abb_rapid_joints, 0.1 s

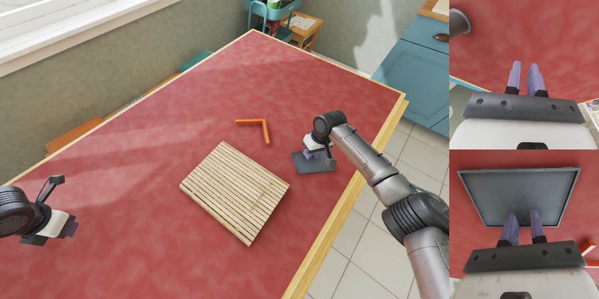R joints 57 35 -59 61 62 -89 6, 623 -342 25, -5 -2 -100, -25 97 -1, 23. L joints 64 89 -83 129 77 -76 33, 330 420 129, 0 0 -100, -15 -99 0, 16. Torso joints 384. Base. Head 0 58. Camera 229 0 679, 54 0 -84, 0 -100 0
T_ROB_R: MoveAbsJ [56.9,34.6,-59.3,61.0,61.9,-88.6,5.6], vmax, fine, tool0;
T_ROB_R: g_MoveTo 23.2;
T_ROB_L: MoveAbsJ [64.0,88.8,-82.9,129.3,77.3,-76.0,33.2], vmax, fine, tool0;
T_ROB_L: g_MoveTo 15.8;
Set_torso [383.8];
Set_base [0.0,0.0,0.0];
Set_head [-0.3,57.6];

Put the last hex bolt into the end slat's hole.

T_ROB_R: MoveAbsJ [55.9,35.2,-59.3,61.9,61.8,-87.9,5.6], vmax, fine, tool0;
T_ROB_L: MoveAbsJ [64.1,88.8,-82.9,129.3,77.2,-76.1,33.2], vmax, fine, tool0;
Set_base [0.1,0.2,0.0];
Set_head [-0.4,57.6];
